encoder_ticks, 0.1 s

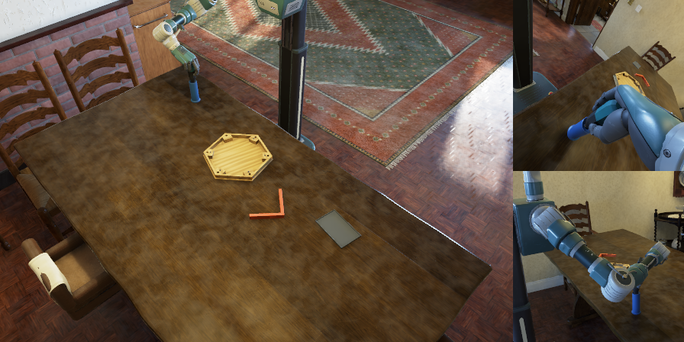R joints 34 44 -38 92 93 -90 -73, 450 -155 925, -9 4 -100, -26 96 6, 24, tips 15 27 124, 23 64 125, 6 68 125, -10 43 56, -22 42 51. Torso joints 792. Base. Camera 1362 1319 2011, -46 -52 -72, -73 68 -2
2437,2547,1617,3093,3109,1026,1212,24,15,27,124,23,64,125,6,68,125,-10,43,56,-22,42,51,792,0,0,2048

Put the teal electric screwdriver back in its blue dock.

2435,2545,1616,3088,3107,1029,1206,10,16,55,114,22,54,122,6,49,117,-10,43,56,-22,42,51,792,0,0,2048
